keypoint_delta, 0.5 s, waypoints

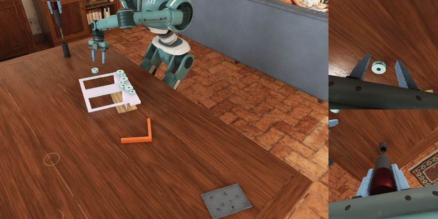R -637 496 1509, 0 100 0, -98 0 -19, 38. L -390 747 1374, -7 97 -21, 95 0 -30, 56. Base. Camera 1554, 1 64 77, 100 -2 0

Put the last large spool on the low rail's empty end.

R500498500491501498510501502 L482471456502511586513500470 B500500500
